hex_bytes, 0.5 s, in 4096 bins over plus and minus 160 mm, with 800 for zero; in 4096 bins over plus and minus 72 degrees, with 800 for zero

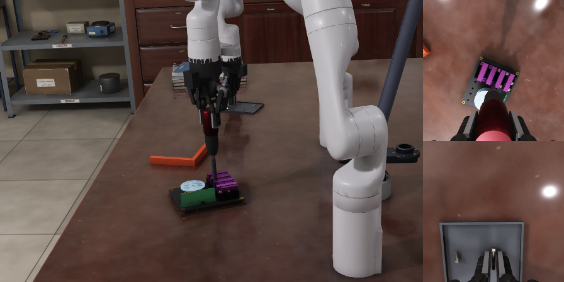R 22 736 2264, 0 100 0, 42 0 91, 7. L -40 549 1566, 1 100 0, 63 0 -77, 37. Camera 1524, -2 36 93, 100 7 0

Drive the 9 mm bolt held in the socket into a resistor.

800800800800800800E697FC8047C3800800800FFF
